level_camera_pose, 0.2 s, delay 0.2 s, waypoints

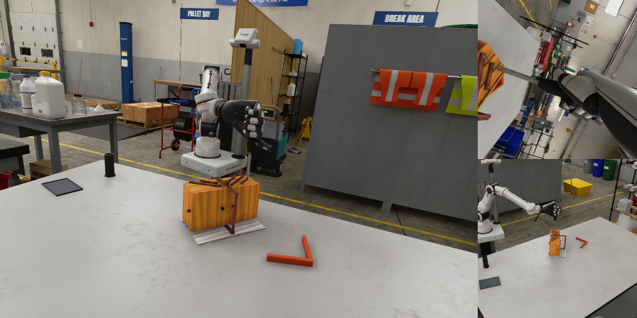R 71 189 839, 19 27 -94, 98 -9 17, 0, tips 92 136 113, 31 50 89, 8 54 78, -17 57 81, -41 61 67. Base. Camera 503, 3 30 95, 100 -10 0
R518547460519527406598491517000t500500500i500500500m500500500r500500500l500500500 B500500500

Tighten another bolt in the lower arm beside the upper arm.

R518548460519528406598490517000t500500501i500501498m499502500r500503498 B499500500
